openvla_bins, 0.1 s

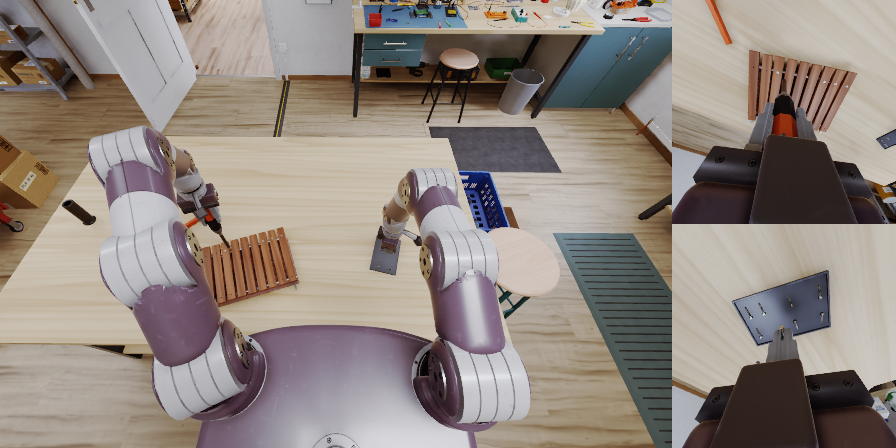R 191 89 1006, 8 54 84, 34 -80 49, 2. L -377 -15 860, 0 56 83, 95 -26 18, 31. Base. Camera 1713, 0 -55 -83

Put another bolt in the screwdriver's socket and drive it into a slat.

119 125 126 144 129 145 0 143 128 124 128 128 128 0 128 128 128
